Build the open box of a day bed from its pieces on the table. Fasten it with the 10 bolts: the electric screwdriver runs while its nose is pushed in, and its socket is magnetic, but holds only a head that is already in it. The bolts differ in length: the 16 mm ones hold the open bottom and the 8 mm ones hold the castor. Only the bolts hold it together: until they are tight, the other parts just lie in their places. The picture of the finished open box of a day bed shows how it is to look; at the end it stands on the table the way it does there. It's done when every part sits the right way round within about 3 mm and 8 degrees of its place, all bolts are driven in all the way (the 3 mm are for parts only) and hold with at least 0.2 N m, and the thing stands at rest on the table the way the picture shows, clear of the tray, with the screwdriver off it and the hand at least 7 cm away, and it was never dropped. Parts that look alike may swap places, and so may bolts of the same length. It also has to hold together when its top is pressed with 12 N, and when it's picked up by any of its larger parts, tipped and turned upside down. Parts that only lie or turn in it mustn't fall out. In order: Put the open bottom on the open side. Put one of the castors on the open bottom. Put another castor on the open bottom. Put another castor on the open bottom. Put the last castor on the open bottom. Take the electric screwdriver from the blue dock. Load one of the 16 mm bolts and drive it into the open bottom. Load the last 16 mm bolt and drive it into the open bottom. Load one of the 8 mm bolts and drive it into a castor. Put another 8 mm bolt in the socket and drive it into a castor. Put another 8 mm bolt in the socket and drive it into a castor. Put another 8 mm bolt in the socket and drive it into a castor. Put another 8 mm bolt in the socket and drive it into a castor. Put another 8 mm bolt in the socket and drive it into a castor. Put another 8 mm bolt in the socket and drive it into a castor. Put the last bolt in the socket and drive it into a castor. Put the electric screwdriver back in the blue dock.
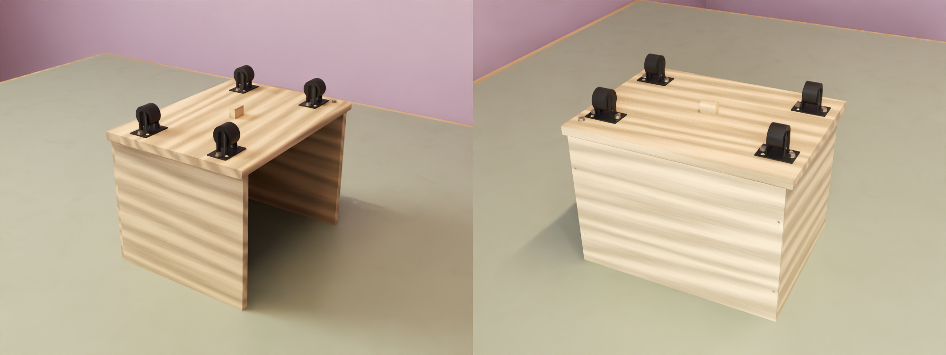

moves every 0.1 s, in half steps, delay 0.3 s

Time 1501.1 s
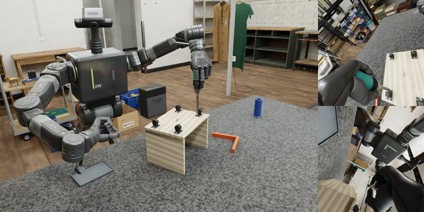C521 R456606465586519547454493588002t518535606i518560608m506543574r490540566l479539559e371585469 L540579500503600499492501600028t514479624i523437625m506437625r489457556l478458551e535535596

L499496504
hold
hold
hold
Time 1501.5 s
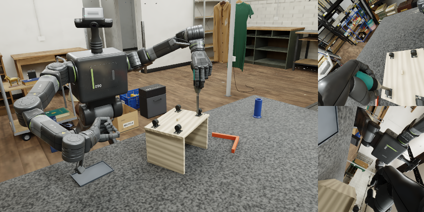C521 R456606465586519547454493588002t518535606i518560608m506543574r490540566l479539559e371585469 L540580502503600499492501600028t514479624i523437625m506437625r489457556l478458551e536535597

L498496502
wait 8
L498496502
L498498502
L498500502
L498502502
L498504502
L498504502
L498496502
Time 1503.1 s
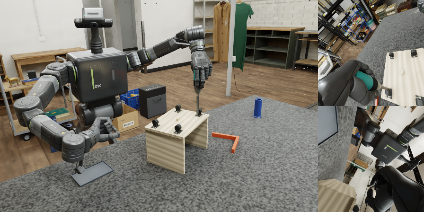C521 R456606465586519547454493588002t518535606i518560608m506543574r490540566l479539559e371585469 L540580502503600499492501600028t514479624i523437625m506437625r489457556l478458551e536536597

hold
hold
Lt501475493
hold
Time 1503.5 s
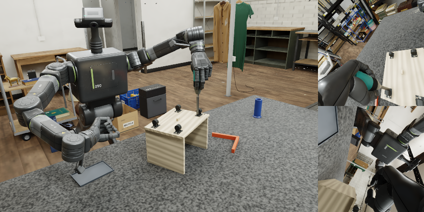C521 R456606465586519547454493588002t518535606i518560608m506543574r490540566l479539559e371585469 L540581502503600499491501600027t514479624i523437625m506437625r489457556l478458551e536536597

hold
hold
Li499511496
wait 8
L498500502
L498504502
L498506502
L498508502
hold
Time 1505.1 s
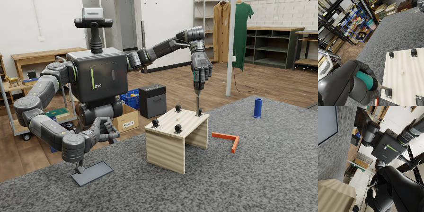C521 R456606465586519547454493588002t518535606i518560608m506543574r490540566l479539559e371585469 L541581502503600499492501600027t515479624i524437625m506437625r489457556l478458551e536536597

L498508502
hold
hold
hold
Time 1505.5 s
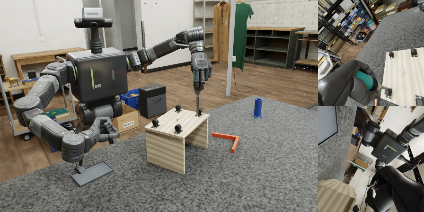C521 R456606465586519547454493588002t518535606i518560608m506543574r490540566l479539559e371585469 L540581502503600499491501600027t515479624i524437625m506437625r489457556l478458551e536536597

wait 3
L498504502
hold
hold
L498504502
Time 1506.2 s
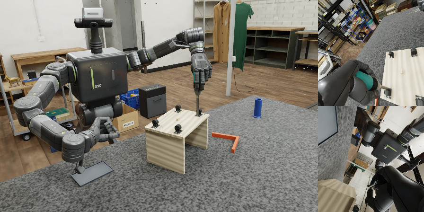C521 R456606465586519547454493588002t518535606i518560608m506543574r490540566l479539559e371585469 L540582502503600499491501600027t515479624i524437625m506437625r489457556l478458551e536537597

L498506502
hold
hold
L500506502
hold
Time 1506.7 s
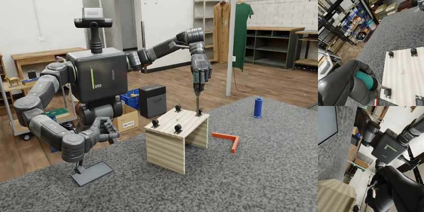C521 R456606465586519547454493588002t518535606i518560608m506543574r490540566l479539559e371585469 L540583502503600499491501600027t515479624i524437625m506437625r489457556l478458551e536537597

L498508502
Li497512497
hold
Lt501475493
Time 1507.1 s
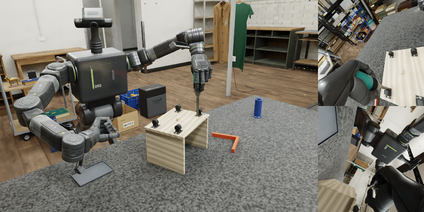C521 R456606465586519547454493588002t518535606i518560608m506543574r490540566l479539559e371585469 L541583501503600499491501600027t515479624i524437625m506437625r489457556l478458551e536537597

hold
L501508504
hold
hold
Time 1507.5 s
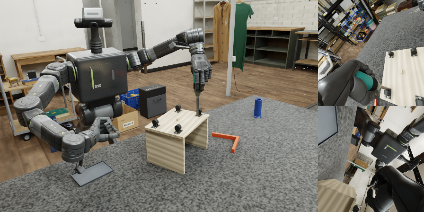C521 R456606465586519547454493588002t518535606i518560608m506543574r490540566l479539559e371585469 L540583501503600499491501600027t515479624i523437625m506437625r489457556l478458551e536537597

Li499512496
hold
L498508502
hold
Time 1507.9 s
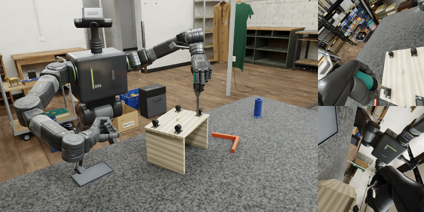C521 R456606465586519547454493588002t518535606i518560608m506543574r490540566l479539559e371585469 L540583502503600499491502600027t515479624i523437625m506437625r489457556l478458551e537537597

hold
L499508504
hold
hold
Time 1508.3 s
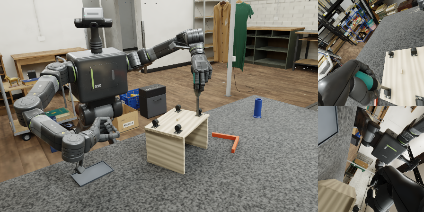C521 R456606465586519547454493588002t518535606i518560608m506543574r490540566l479539559e371585469 L540583501503600499491502600027t515479624i523437625m506437625r489457556l478458551e537537597

hold
hold
L500508502
hold
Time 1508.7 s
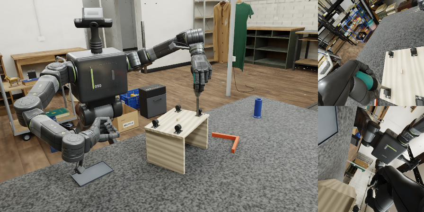C521 R456606465586519547454493588002t518535606i518560608m506543574r490540566l479539559e371585469 L540584502503600499491502600027t515479624i523437625m506437625r489457556l478458551e537537597

hold
hold
hold
L499508504
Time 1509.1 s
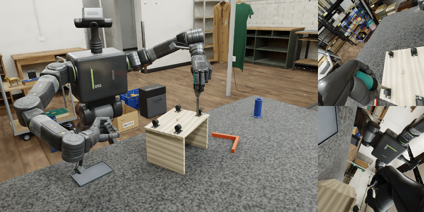C521 R456606465586519547454493588002t518535606i518560608m506543574r490540566l479539559e371585469 L540584501503600499491502600027t515479624i524437625m506437625r489457556l478458551e537537597

hold
hold
hold
L498508502
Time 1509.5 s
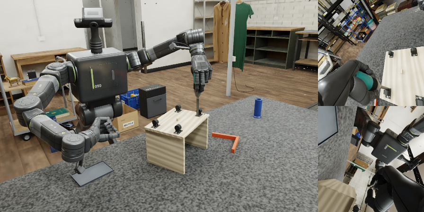C521 R456606465586519547454493588002t518535606i518560608m506543574r490540566l479539559e371585469 L540584502503600499491502600027t515479624i524437625m506437625r489457556l478458551e537537597

Lm500510496
Lt499475493
hold
hold
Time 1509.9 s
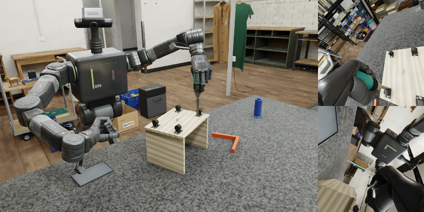C521 R456606465586519547454493588002t518535606i518560608m506543574r490540566l479539559e371585469 L540584502503600499491501600027t515479624i524437625m506437625r489457556l478458551e537537597

hold
hold
L502502502
L504494499
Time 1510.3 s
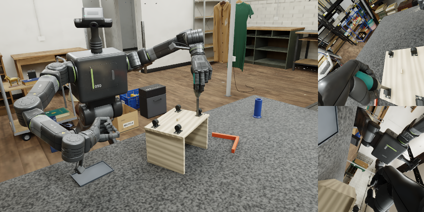C521 R456606465586519547454493588002t518535606i518560608m506543574r490540566l479539559e371585469 L540584501503600499491501600027t515479624i524437625m506437625r489457556l478458551e537537597

L506490499
L506488499
L504488499
hold
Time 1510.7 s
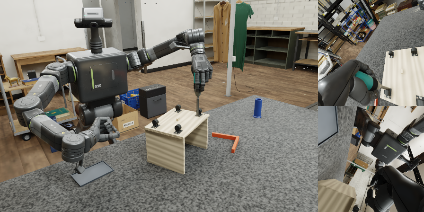C521 R456606465586519547454493588002t518535606i518560608m506543574r490540566l479539559e371585469 L541583501503600499491501600028t515479624i524437625m506437625r489457556l478458551e537537597

hold
hold
hold
hold
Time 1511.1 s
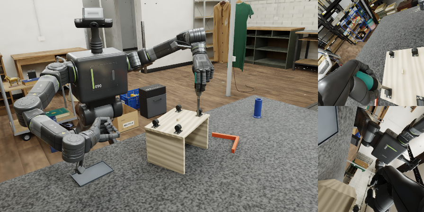C521 R456606465586519547454493588002t518535606i518560608m506543574r490540566l479539559e371585469 L542583501502600500491500600028t516479624i524437625m506437625r489457556l478458551e536537596

hold
hold
hold
Lt499475493
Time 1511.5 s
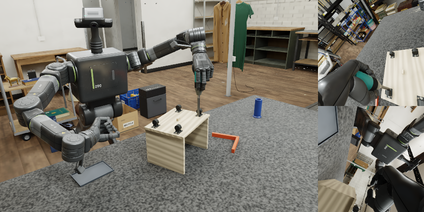C521 R456606465586519547454493588002t518535606i518560608m506543574r490540566l479539559e371585469 L542582501503600499491501600028t515479624i524437625m506437625r489457556l478458551e536537596

hold
L498492500
L495488497
L493476497
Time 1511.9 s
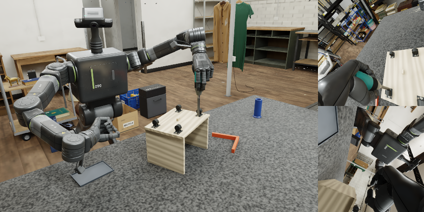C521 R456606465586519547454493588002t518535606i518560608m506543574r490540566l479539559e371585469 L542582501503600499492501600028t515479624i524437625m506437625r489457556l478458551e536537596

L493464497
L496456501
L498458500
L500468502
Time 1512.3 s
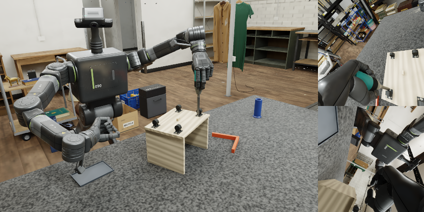C521 R456606465586519547454493588002t518535606i518560608m506543574r490540566l479539559e371585469 L541580500503600500491501600028t515479624i524437625m506437625r489457556l478458551e536537595

hold
L498492502
hold
hold
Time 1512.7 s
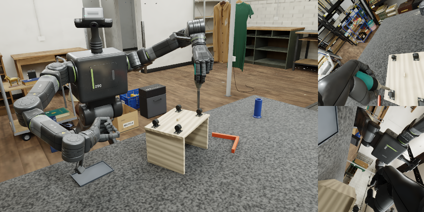C521 R456606465586519547454493588002t518535606i518560608m506543574r490540566l479539559e371585469 L541573500503600500492501600028t515479624i524437625m506437625r489457556l478458551e535534594

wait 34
Li498513496
hold
hold
hold
hold
hold
hold
hold
hold
hold
hold
hold
hold
hold
hold
hold
hold
hold
Lm500510496
hold
hold
Li497513495
hold
hold
Li498512496
hold
hold
hold
hold
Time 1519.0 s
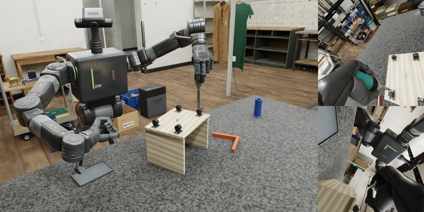C521 R456606465586519547454493588002t518535606i518560608m506543574r490540566l479539559e371585469 L541573500503600500492501600028t515479624i523437625m507437625r489457556l478458551e535534594

hold
hold
hold
hold
hold
hold
hold
Li499512496
hold
hold
hold
hold
hold
hold
hold
hold
hold
hold
hold
Lt500475493
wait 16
R498494502 L501494506
R496482501 L511490512e500496508
R493468497497504505500 L526488525500498500500
R483456496494512512500 L549490544500494500500
R472454492490522521500 L568498563500490500500
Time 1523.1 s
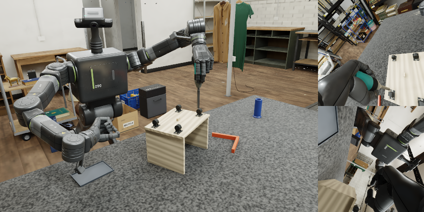C521 R456606465586519547454493588002t518535606i518560608m506543574r490540566l479539559e371585469 L541573500503600500492501600028t515479624i524437625m507437625r489457556l478458551e535534594

R457458489490530527500 L581504576500488500500e516520560
R449464485487536532500 L584508579500488500500
R447470481488538536500 L586512579500490498500
R448470479490538537500 L585512575500490498500e512522553
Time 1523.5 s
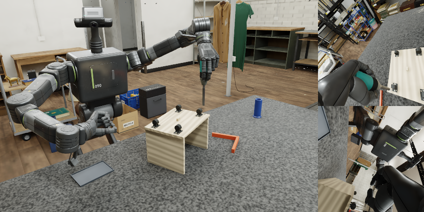C521 R454600463588527540461493592002t518535606i518560608m506543574r490540566l479539559e364580468 L549573507503600500488501599028t515479624i524437625m507437625r489457556l478458551e537536601

R449474481494538538500 L583516576500490500500
R449474481496538538500 L585516575502488500500
R449478481499538539500 L585516575502488500500t501475493
R452474478501538539500 L585512575502488500500
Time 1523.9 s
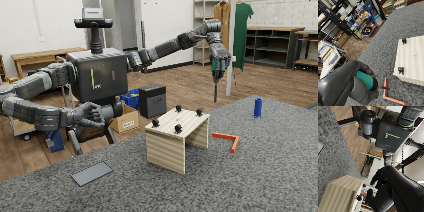C521 R445595459586549516485494599002t518535606i518560608m506543574r490540566l479539559e346571471 L565575522503600499481501598028t515479624i524437625m507437625r489457556l478458551e539540612

R452474476503538540500 L587512575500488500500e500516529
R454474478505538540500 L585514577500490500500
R454474480509538539500 L585514577500490500500
R454472478510538537500 L584512579500490500500
